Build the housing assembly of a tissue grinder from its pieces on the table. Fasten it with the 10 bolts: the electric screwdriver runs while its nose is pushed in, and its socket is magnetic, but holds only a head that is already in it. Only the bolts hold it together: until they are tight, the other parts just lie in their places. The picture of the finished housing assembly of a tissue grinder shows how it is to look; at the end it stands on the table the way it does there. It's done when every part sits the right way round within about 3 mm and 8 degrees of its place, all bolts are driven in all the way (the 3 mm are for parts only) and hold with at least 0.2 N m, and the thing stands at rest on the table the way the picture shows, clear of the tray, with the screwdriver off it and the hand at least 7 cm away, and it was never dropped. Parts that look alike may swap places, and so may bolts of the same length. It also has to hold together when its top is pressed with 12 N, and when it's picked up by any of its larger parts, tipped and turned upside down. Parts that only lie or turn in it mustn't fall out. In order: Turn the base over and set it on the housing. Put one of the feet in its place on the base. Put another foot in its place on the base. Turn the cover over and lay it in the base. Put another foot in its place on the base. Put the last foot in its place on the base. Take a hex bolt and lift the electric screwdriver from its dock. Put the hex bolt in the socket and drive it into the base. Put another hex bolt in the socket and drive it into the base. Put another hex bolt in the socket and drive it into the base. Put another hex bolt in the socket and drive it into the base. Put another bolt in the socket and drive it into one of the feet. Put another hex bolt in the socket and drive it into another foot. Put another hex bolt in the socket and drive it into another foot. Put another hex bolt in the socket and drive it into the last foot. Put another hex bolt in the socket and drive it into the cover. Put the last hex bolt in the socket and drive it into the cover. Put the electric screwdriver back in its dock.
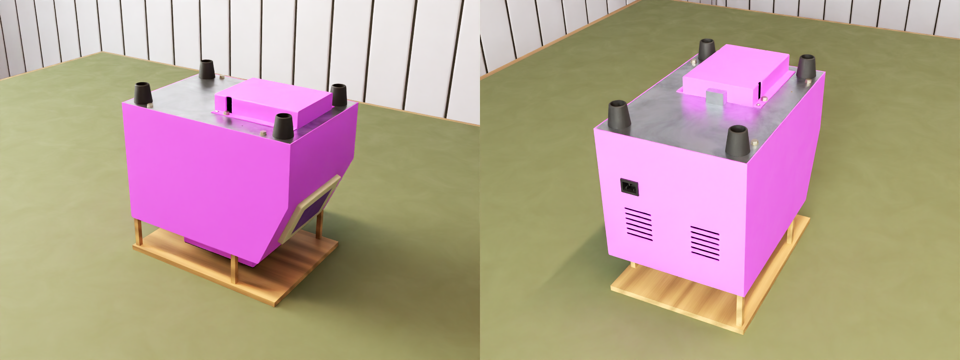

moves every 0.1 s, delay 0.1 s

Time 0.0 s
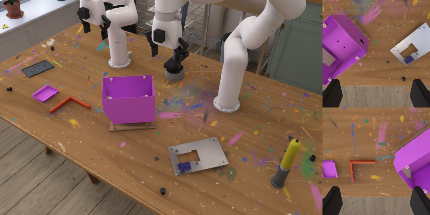C542 R431647530500600500584500445089e421597635 L503644479500600500584500445089e604595509

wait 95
L500500500500499500460
L501503497500497500460
L502507494500493500460
L504513488500485499465
L505517482500478499500
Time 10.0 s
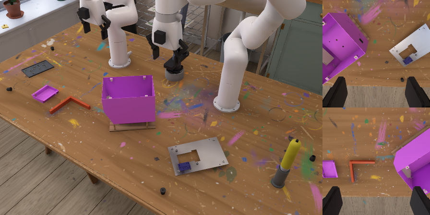C542 R431647530500600500584500445089e421597635 L503645478501600500586499449073e604595510

L508525474500470499500
L510529469500465499500
L513534467499462498500
L513534467499461498500
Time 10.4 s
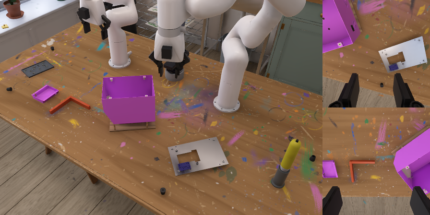C542 R431647530500600500584500445089e421597635 L506654468502600501599498487047e602594512

L513534467499461498500
L512533467498461499500
L511532467498461498500
L511532466498460498500
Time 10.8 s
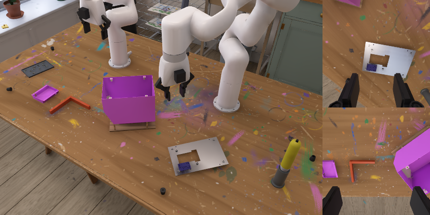C542 R431647530500600500584500445089e421597635 L512668455505600501591495542047e596592515

L511532467497460498500
L511532469497461498500
L510534469497461498500
L510534468496462498500
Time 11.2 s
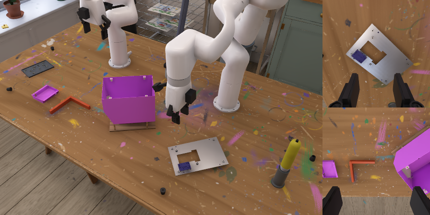C542 R431647530500600500584500445089e421597635 L516682441508600502553494585047e584591513

L510536470496463498500
L510536473496467499500
L508533478497473499500
L506528483498480499500
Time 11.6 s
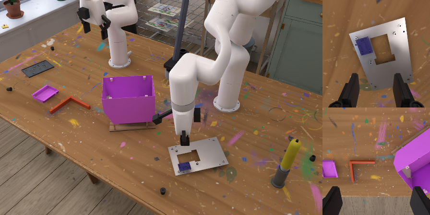C542 R431647530500600500584500445089e421597635 L521698428510599502497498600047e567592506

L502518489498489500500
L502512493498494500500
L500506496
hold
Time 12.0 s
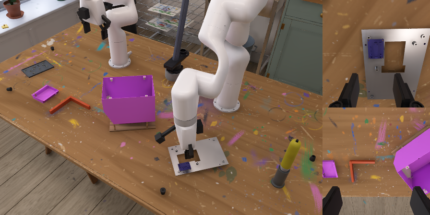C542 R431647530500600500584500445089e421597635 L523706423511599502481500598047e562593503

hold
hold
hold
hold
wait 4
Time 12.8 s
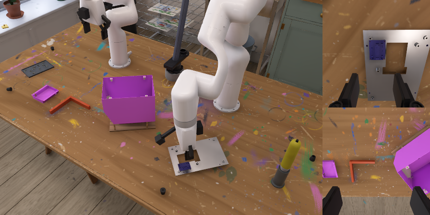C542 R431647530500600500584500445089e421597635 L522706423510599502482500598047e562593503

L500503501
L500507501
L500514501
L499519500
L499523501e482506495
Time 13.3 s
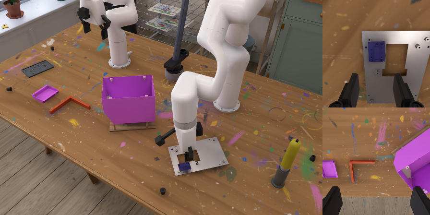C542 R431647530500600500584500445089e421597635 L522710423510599502482500598047e559594502

L499526501500499501500
L500525501
L502521500
L501517501
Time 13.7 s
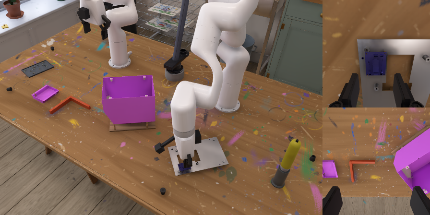C542 R431647530500600500584500445089e421597635 L522719424510599502481500598047e554597500

L501514502
L501511501
L501509501
L500505500
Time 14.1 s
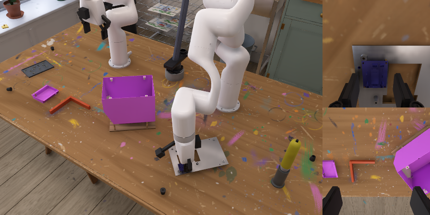C542 R431647530500600500584500445089e421597635 L523725424510599502481500598047e550599498

L500504500
L499502499
hold
hold
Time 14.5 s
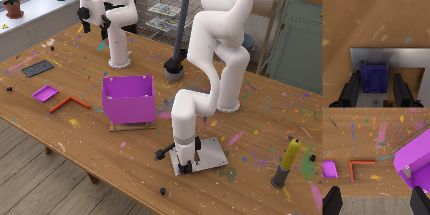C542 R431647530500600500584500445089e421597635 L522727424510600502481500598047e549599497

hold
L500500500500500500460
L500500500500500500460
L500500500500500500460
hold
L500500500500500500460
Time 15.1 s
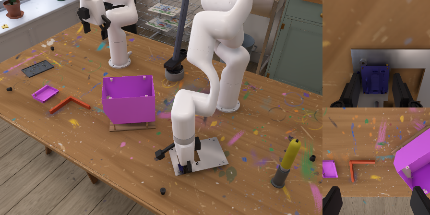C542 R431647530500600500584500445089e421597635 L522727424510600502481500598041e549599497

L500501501501500500490
L500501501501500500490
L500501502500500500490
hold
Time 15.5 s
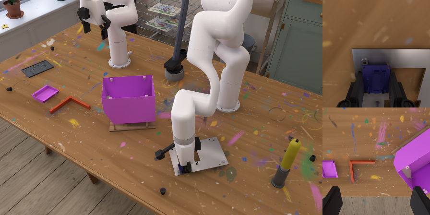C542 R431647530500600500584500445089e421597635 L522727424510600502481500598033e549599497

hold
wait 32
R500500500500501500460 L500501501
R500500499500503499460
R501500498499507498460 L500499501
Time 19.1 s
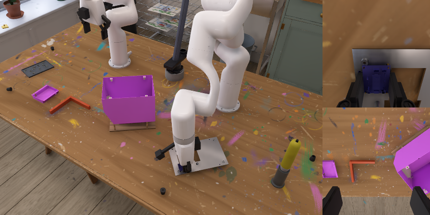C542 R431647530500600500583500444089e421597635 L522727424510600502481500598033e549599497

R501501497498513497500 L500496501
R502501496498520495460 L500493501
R502501494498526493460 L500488499501500500500
R503500493498532491463 L499482498502501501500
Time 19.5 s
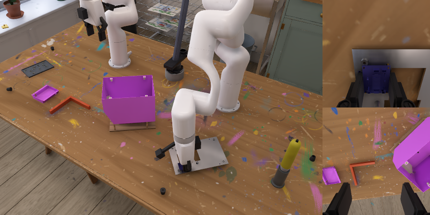C542 R432647528506600498568494427058e423597636 L522726425509600502481500598033e551598498

R503500493498535489500 L498476500503503503500
R504500492498536488500 L498475503505504506500
R504501492500536488500 L495472505508506510500
R505501492501536487500 L493470506510508513500
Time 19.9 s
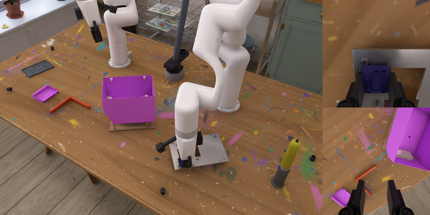C542 R433647525518598490524486404025e426597638 L522717425502600505486495599033e559595500

R504501492503536486500 L490466508510510516500
R504500492503535485500 L490466511511511518500
R504500491504534485500 L489466512510511519500
R503500492505534484500 L489466511509510519500
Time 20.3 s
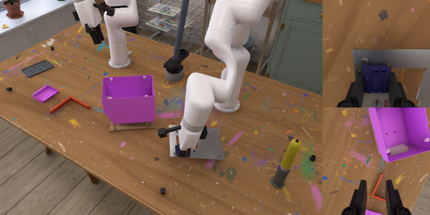C542 R435647522528595483477490403026e429597638 L518706428483597518501482598033e565593502

R503501492507533484500 L489467512509510519500
R503501492508534483500 L488466513508510520500
R504501492509533482500 L488467512507509520500
R503500492509532482500 L487469512507509520500
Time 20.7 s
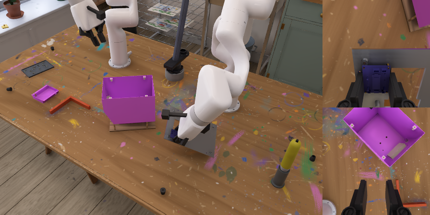C542 R436647518539589476433509426026e433597639 L514693434460586532521475594033e571592504

R503499492510531481500 L487468513507509521500
R503499492511530480500 L488467513506508521500
R503500492513529479500 L489467512505507522500
R503500492513528479500 L489466511504506522500
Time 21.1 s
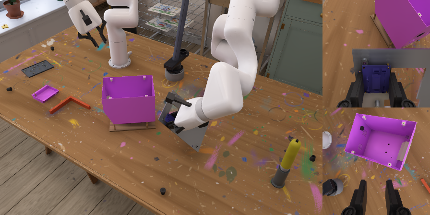C542 R438647515550581469415539465026e435596638 L508680439441568544540478589033e573592504

R503500492514528479500 L489467511504505522500
R502500492515527479500e500499497 L488466512504505522500
R503500492516525478500 L488467512503504523500
R502500492516525476500 L487466513503504523500
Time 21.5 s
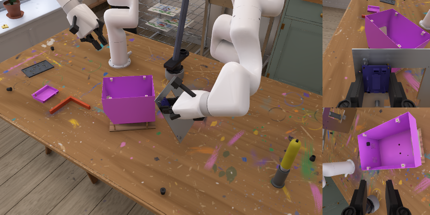C542 R439647511560571462429569516026e437595635 L503665445425541552553491584033e574592504

R503500493517524476500 L488466513502503523500
R503500492518524476500 L488466514501502523500
R504500492519522475500 L486464516498502522500
R504500492519521475500 L485462518496501519500
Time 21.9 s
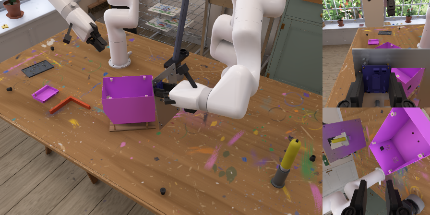C542 R440647508567561457461578550026e437594633 L498653450418517555556507582033e574591505

R503500492521520474500 L483461522493501517500
R505499491521519474500 L482464524491501515500
R504499492521518474500 L479469527489501512500
R504499493521516474500 L478474529488500510500
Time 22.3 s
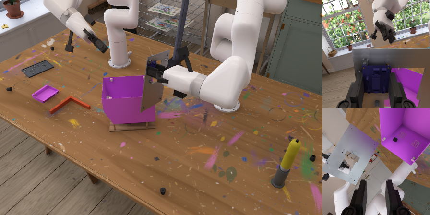C542 R441647505574548453507564576026e438593629 L491638458417502555553530579033e580590511

R503500493522515473500 L478479530489500508500e523502518
R503501492523514472500 L477482530490500507500
R502500492523512473500 L480488524493500505500
R503500493523511473500 L484491518495500504500
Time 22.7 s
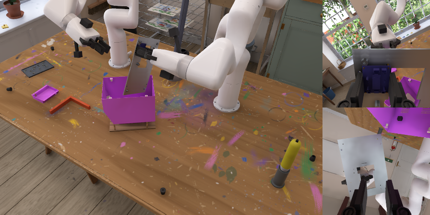C542 R443647502579535449544527586026e437592625 L482629470417500556548550572033e589591519

R503499493523510472500 L489493512497500502500
R503499493524509472500 L493494507
R504500493524507472500 L497496502
R505499492524506472500 L499498501501500501500
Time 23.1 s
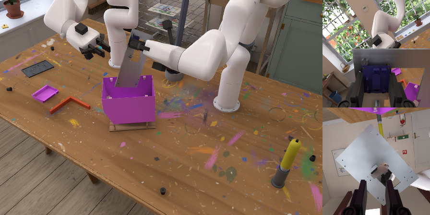C542 R444647499582521447557477579026e436591619 L477627476417501555547555569033e591591521

R506500492524505473500
R506500492522503474500
R505500494518502478500
R504500495514502483500 L500499500
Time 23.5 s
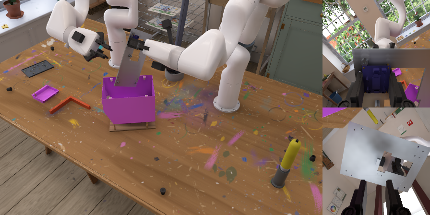C542 R446646495584507446544432559026e435590613 L476626476417500555546555569033e591591521

R504499495510501489500
R504501497506500493500
R503500498
hold
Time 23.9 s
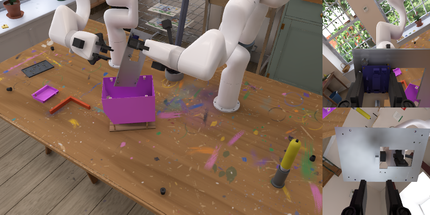C542 R448646493583500445530417546026e435590610 L476626476417500555546555569033e591591521

R500500500500500500500
hold
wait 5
R501500500
R503500498
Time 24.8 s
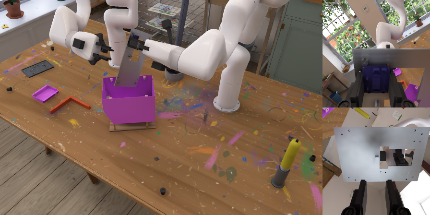C542 R448647493583500445530417546026e435590610 L476626476417500555546555569033e591591521

R507500496
R513500492
R518499489500500501500
R525499485
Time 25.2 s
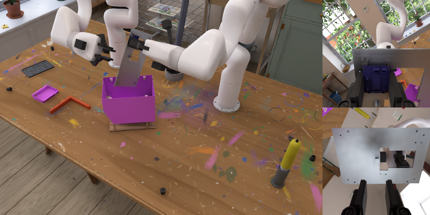C542 R451647492583500445530417546026e435590609 L476626476417500555546555569033e591591521

R527499483501501501500
R527500484
R522499486
R518501489
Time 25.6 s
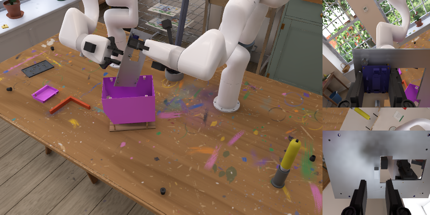C542 R463646485583501445531417545026e437590606 L476626476417500555546555569033e591591521

R514501490
R511500492
R508500494
R507501496
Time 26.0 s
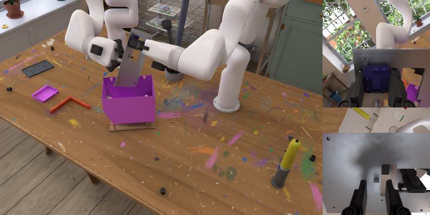C542 R468646481583501445532417545026e437590603 L476626476417500555546555569033e591591521

R504501497
R502500498
hold
hold
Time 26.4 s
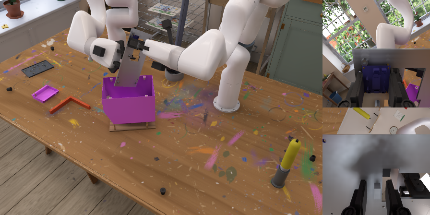C542 R470647480583502445532417545026e437590603 L476626476417500555546555569033e591591521

R500500501500500500474
hold
R500500500
hold
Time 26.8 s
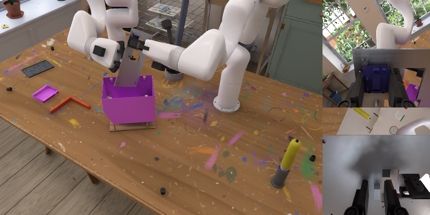C542 R470647480583502445532417545016e437590603 L476626476417500555546555569033e591591521

hold
R500500500
hold
hold
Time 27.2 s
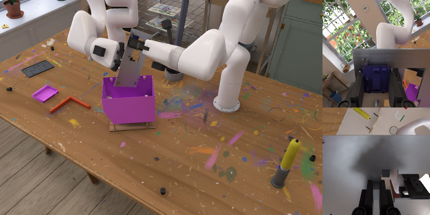C542 R470647480583501445532417545007e437590603 L476626476417500555546555569033e591591521

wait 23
L500499500500500501518
hold
L500499500500500500500
hold
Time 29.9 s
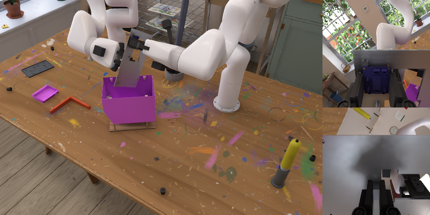C542 R470647480583502444532417545007e437590603 L476626476417500555546556569038e591591521

hold
hold
hold
L501501499
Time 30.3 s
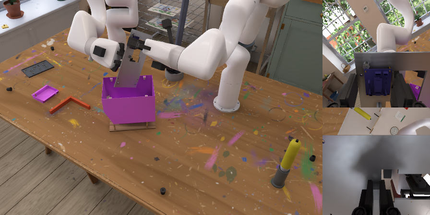C542 R470647480583502445532417545007e437590603 L476626476417500555546556569051e591591521

L503501497
R499498500 L507501494
R498498500 L512501492
R495498502 L517503487500500497500
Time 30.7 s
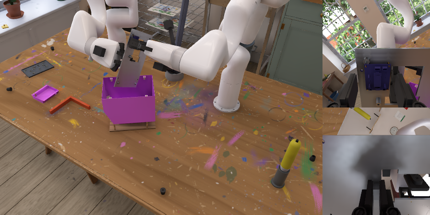C542 R470647480583502445532417545007e437590603 L478626475417500555546555569052e591591521

R493498504 L521506482499500494482
R490499507499500501500 L523511476498499488500
R489500508498500503500 L523517472497499481500
R488499508496500506500 L521523467496497474500
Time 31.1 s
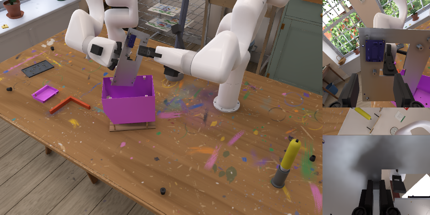C542 R467647482583503445533417546007e437590604 L487630467417511554552550569043e591591521

R490499508494499509500 L518531465495496467500
R492498506491498513500 L515536462494494464500
R495501504490498517500 L512536462493492463500
R497500504489497519500 L510538460492490463500
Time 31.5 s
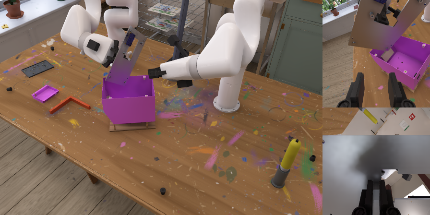C542 R463647485583511445545429554007e437590608 L495643452427551547565528571033e586591518

R497501504488497520500 L508538461490489464500
R497502504488496519500 L506541463489488464500
R499501503488495520500 L504540464487486465500
R500501503489494519500 L502542463487485468500
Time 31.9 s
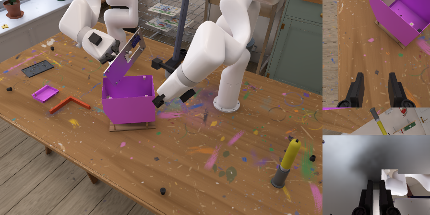C542 R462648486581525447559454567007e437590613 L498659436457586528561504579033e577590512

R501501504489493520500e498501508 L502544460486486470500
R500503504489493519500 L502544461487488475500
R501501503489492518500 L501541463489491481500
R502503503490491519500 L500541464492493487500
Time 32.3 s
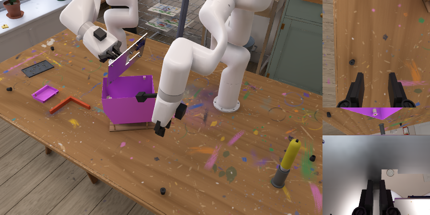C542 R462650488576540449560484578007e437591616 L500676420490599507545498589033e566593504

R502502503490490519500 L497542467495496492500
R502501503490489518500 L497541468497498496500
R502503503491489518500 L499541470
R502503503491488518500 L501537473
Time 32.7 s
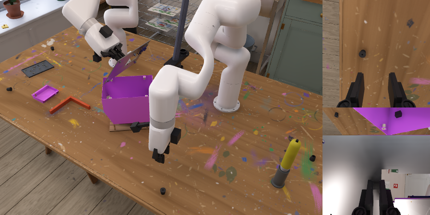C542 R463651489571553454548511587007e438591618 L500693406501600501540499592033e555599493

R503502502491488518500 L500533479
R503503502492487517500 L499523486
R503504502492486517500 L499515491
R502503502493486516500 L501509495
